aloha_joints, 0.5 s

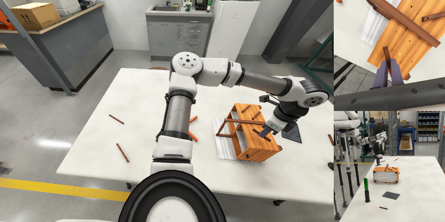R joints -3 106 93 104 75 83 -143, 564 -374 201, 0 0 -100, 69 -72 0, 9. Torso joints 641. Base. Head 5 49. Camera 247 7 669, 65 6 -76, 9 -100 0
[-0.058, 1.851, 1.629, 1.814, 1.311, 1.450, -2.497, 0.08, 0.641, 0.000, 0.000, 0.000, 0.094, 0.857]

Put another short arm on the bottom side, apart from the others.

[-0.057, 1.846, 1.634, 1.817, 1.318, 1.442, -2.501, 0.07, 0.641, 0.000, 0.000, 0.000, 0.095, 0.857]
